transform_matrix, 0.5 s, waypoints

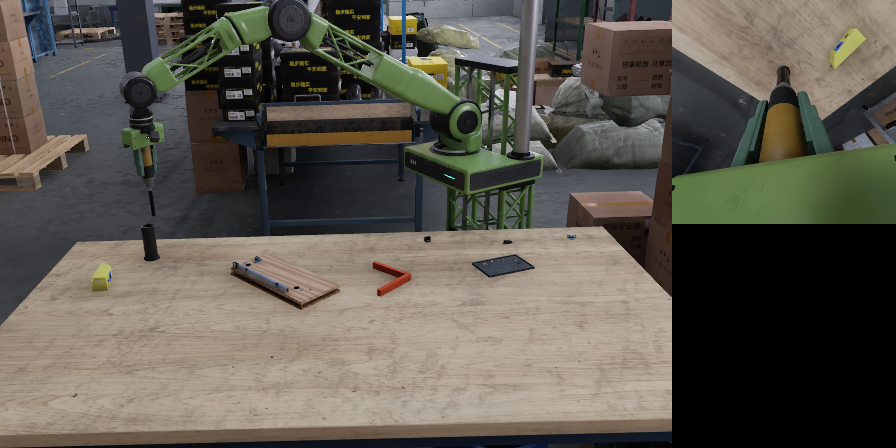R 1084 -95 283, 1 -5 -100, 91 42 -1, 34. Base. Camera 1481 1814 845, -43 -82 -37, -88 48 -3
matrix: -0.418 0.908 0.015 1.084 0.907 0.418 -0.045 -0.095 -0.047 -0.006 -0.999 0.283; gripper: 0.034
base: 0.000 0.000 0.000

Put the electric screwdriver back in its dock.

matrix: -0.419 0.908 0.017 1.084 0.907 0.419 -0.050 -0.093 -0.052 -0.006 -0.999 0.286; gripper: 0.023
base: 0.017 -0.009 -0.043
